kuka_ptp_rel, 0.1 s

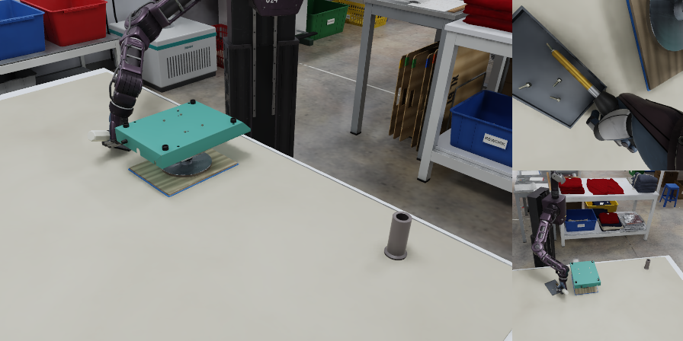R joints 0 59 -10 74 38 -70 -49, 314 -581 27, -39 -72 -57, 55 31 -77, 0, tips 29 53 86, 17 31 58, 5 30 58, -7 26 55, -18 25 53. Torso joints 709. Base. Camera 1664 -489 705, -83 22 -51, 25 97 1

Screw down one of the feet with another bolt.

; hold
